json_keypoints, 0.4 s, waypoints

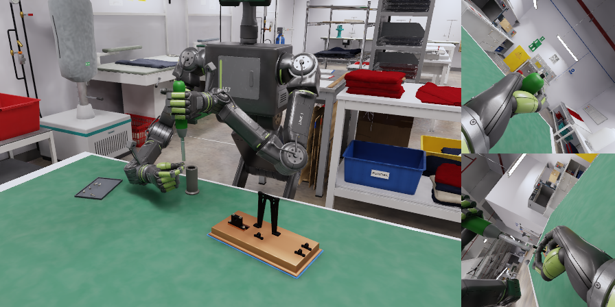R 450 3 140, -40 87 27, 91 42 0, 0, tips 17 40 107, 19 52 108, 7 45 64, -10 43 57, -22 41 52. L 497 -52 349, 69 -72 6, -71 -69 -13, 0, tips 35 -63 103, 20 -36 71, 6 -35 70, -9 -30 65, -22 -29 64. Base. Camera 1270 567 562, -83 -42 -36, -46 89 1
{"right": {"points": [498.5, -102.0, 107.4, 441.1, -1.2, 139.7, 459.2, 7.1, 139.7], "thumb": [17.2, 39.6, 106.6], "index": [19.1, 51.6, 108.2], "middle": [6.6, 44.6, 63.9], "ring": [-10.1, 42.7, 56.7], "little": [-21.8, 41.1, 51.6]}, "left": {"points": [413.7, 34.6, 341.9, 489.6, -58.7, 347.4, 503.8, -44.8, 350.0], "thumb": [35.5, -63.0, 102.9], "index": [19.7, -35.9, 70.6], "middle": [5.7, -34.7, 70.2], "ring": [-9.1, -30.2, 65.2], "little": [-21.7, -29.0, 64.0]}, "base": [0.0, 0.0, 0.000]}

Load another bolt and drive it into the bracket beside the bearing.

{"right": {"points": [497.9, -100.8, 110.3, 441.5, 0.5, 142.7, 460.2, 8.9, 142.6], "thumb": [17.4, 43.3, 105.2], "index": [20.2, 46.5, 104.9], "middle": [6.5, 44.1, 64.3], "ring": [-10.5, 42.5, 57.0], "little": [-21.3, 40.9, 52.0]}, "left": {"points": [413.5, 34.6, 343.2, 489.5, -58.7, 347.9, 503.7, -44.9, 350.5], "thumb": [34.3, -65.5, 101.2], "index": [21.7, -43.9, 55.7], "middle": [6.3, -44.7, 55.2], "ring": [-10.7, -44.0, 54.8], "little": [-20.7, -39.0, 48.0]}, "base": [0.0, -0.1, 0.000]}
